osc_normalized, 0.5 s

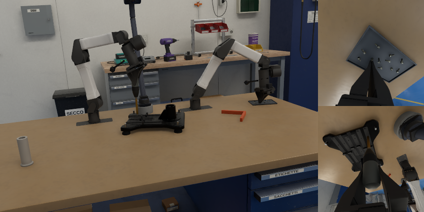R 161 -68 975, 15 34 -93, -92 40 0, 37. L 136 688 776, 9 3 -100, -20 98 1, 2. Camera 1686 -300 1251, -94 22 -26, 24 97 -6

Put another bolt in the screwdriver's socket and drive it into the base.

[-0.002, -0.003, -0.011, 0.004, -0.001, 0.001, 0.27, 0.000, 0.000, 0.000, 0.000, 0.000, 0.000, 1.00]
